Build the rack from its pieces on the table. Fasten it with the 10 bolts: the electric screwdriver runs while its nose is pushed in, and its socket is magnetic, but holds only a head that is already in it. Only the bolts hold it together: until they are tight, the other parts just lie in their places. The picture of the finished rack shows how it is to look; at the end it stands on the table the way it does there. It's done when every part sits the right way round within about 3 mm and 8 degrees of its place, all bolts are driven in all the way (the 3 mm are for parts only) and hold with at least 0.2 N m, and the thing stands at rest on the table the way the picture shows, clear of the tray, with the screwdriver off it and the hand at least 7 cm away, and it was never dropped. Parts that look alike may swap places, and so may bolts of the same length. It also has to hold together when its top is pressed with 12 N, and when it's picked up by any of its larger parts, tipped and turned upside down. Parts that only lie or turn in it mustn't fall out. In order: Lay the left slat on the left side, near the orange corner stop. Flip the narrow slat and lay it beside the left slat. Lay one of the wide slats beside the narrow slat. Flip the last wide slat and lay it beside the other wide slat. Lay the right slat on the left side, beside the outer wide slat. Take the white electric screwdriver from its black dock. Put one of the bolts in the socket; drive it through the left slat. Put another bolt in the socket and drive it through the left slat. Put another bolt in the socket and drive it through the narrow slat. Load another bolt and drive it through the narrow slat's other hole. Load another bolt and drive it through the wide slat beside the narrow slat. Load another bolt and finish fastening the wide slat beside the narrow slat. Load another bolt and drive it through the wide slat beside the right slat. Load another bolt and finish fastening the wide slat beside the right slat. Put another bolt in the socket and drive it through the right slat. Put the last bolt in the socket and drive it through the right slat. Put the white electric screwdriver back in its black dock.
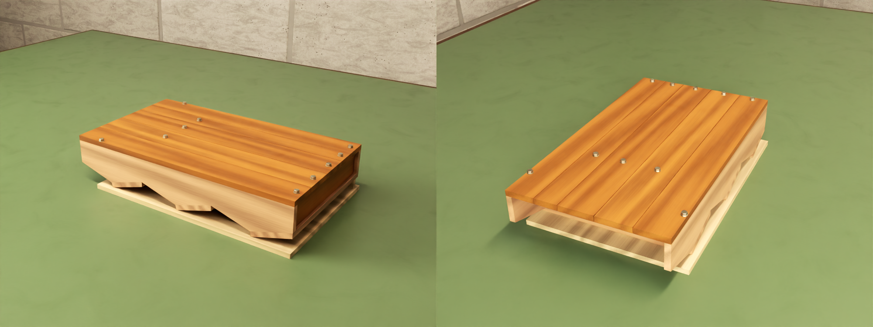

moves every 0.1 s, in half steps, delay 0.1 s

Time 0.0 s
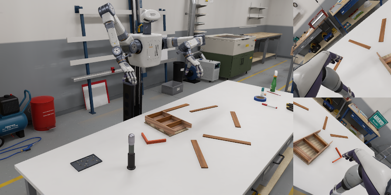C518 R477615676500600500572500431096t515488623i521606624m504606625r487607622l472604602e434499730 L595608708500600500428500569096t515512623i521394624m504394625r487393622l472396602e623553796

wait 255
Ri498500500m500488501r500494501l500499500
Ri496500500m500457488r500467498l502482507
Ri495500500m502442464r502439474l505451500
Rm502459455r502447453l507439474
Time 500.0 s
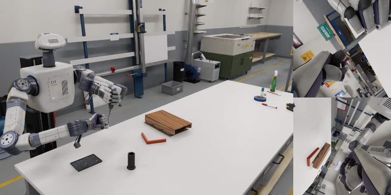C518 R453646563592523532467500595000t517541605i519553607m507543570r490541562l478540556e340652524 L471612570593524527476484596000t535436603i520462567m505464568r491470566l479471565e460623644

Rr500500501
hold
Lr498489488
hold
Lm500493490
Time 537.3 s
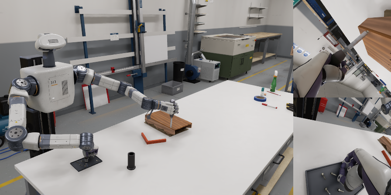C518 R422699560492599506506494600000t518540605i519553607m507544564r490542557l479541552e348644521 L560651643577508563439482577000t535436603i520462567m505464568r491469566l479471565e466635701

Rt500505498r500501499
Rr500501499l500501499e494552529
hold
hold
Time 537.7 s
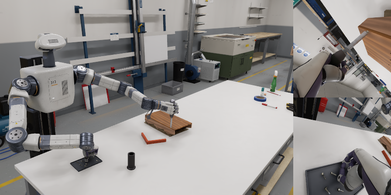C518 R422699559492599506506494600000t518541605i520553607m507545563r490543556l478542551e348647522 L560651643577508563439482577000t535436603i520462567m505464568r491469566l479471565e466635701

hold
Rt500504498 Li500494491
R496504501t500503498i500497498 L500496500
R496502501i500498499 L499490498
R496498501t500502499 L496478495
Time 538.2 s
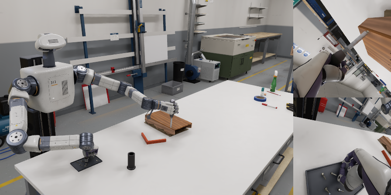C518 R422699559492599506506494600000t518540605i519553607m507545563r490543556l478542551e348651525 L560651643577508563439482577000t535436603i520462567m505464568r491469566l479471565e467635701

R499490502m500500501r500500501l500499501 L491468492498502501500
R499478502i500499499 L478456483498508501500
R498466501499498498500r500500501l501499501 L465448473498512501500
R498454499498498494500i500498499m500500501r500500501l501500501 L450442458496518501500
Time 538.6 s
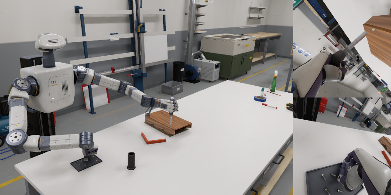C518 R421697560491599506506494600000t518540605i519554607m507545563r490543556l478541551e348650524 L558646641579508561441482578000t535436603i520462567m505464568r491469566l479471565e467634702

R497446497499498490500m500499502 L441440448497522503500r498490488
R499442496499496482500l500500501 L435438442495526504500
R501442498498494473500r500499501 L432436439495528504500e506476507
R503444495497492468500 L430436439494528502500
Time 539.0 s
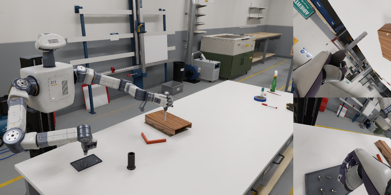C518 R421687559498600505504495600000t518541605i519554607m507544565r490543558l478541552e345647522 L548634631586510549453483586000t535436603i520462567m505464568r491470565l479471565e467631705

R501446496498490465500 L431436441496528501500
R500448494500490465500 L431438441497528503500
R502448493500490463500 L428436440497528503500
R502450493500492463500 L430440439495528504500
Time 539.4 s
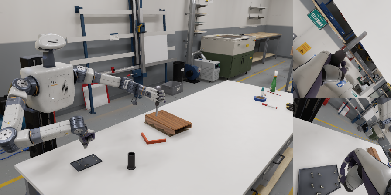C518 R423676558521598504496496600000t518541605i519554607m507544565r490542558l478541553e339645519 L535622619594511531470485594000t535436603i520462567m505464568r491470565l479471565e469627705

R502450493501490462500 L432442439495528504500
R506450492503490462500 L433446436497528505500r499489489e509476474
R510452491504490463500 L431450435497528505500
R514456492504492463500 L429460433497530503500
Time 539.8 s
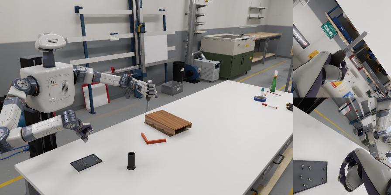C518 R424666557545589507489497599000t518541605i519554607m507544565r490542558l478541553e332644518 L521611606598514512489487599000t535436603i520462567m505464568r491470565l479471565e470623701

R517460495504490463500 L422468431495532504500
R524466497503490462500 L422480431495532504500
R530470497504492463500 L421488429495532504500
R533472499506492463500 L423492429495532504500e504496465
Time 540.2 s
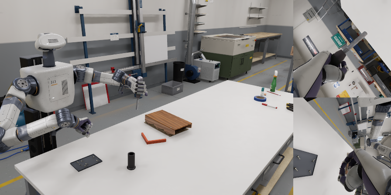C518 R429657556565575513482499598000t518541605i519554607m507544565r490542558l478541553e329645518 L506605591598516492510489599000t535436603i520462567m505464568r491469566l479471565e471621694

R535472498508490462500e507520510 L422492427495532504500
R535472498508490462500 L421492427495534504500
R535470498508490462500 L417490428497534503500
R534474503508492462500 L420492432497534503500
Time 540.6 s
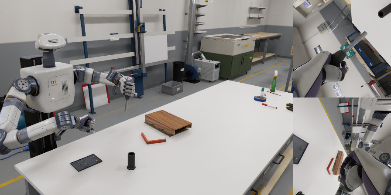C518 R436651556580556520476499597000t518541605i519554607m507544565r490542558l478541553e330649520 L491603576594516470531493595000t535436603i520462567m505464568r491469566l479471565e472621687

R536474502508492464500 L424492433497532503500
R537476504508492469500 L437498439497528505500
R538476508507492473500 L448502451497522505500
R536480517505496480500 L467508466499516502500
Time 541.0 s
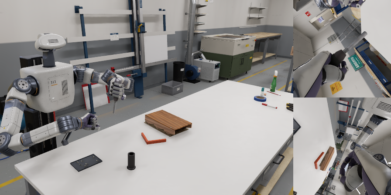C518 R443645556590534528470500595000t518541605i519554607m507544565r490542558l478541553e334654524 L476602562585517451551496586000t535436603i520462567m505464568r491469565l479471565e471621678

R536482525504498486500 L480516483499510502500
R535486527 L492520494
R531488526 L498522499
R522490519 L500516500
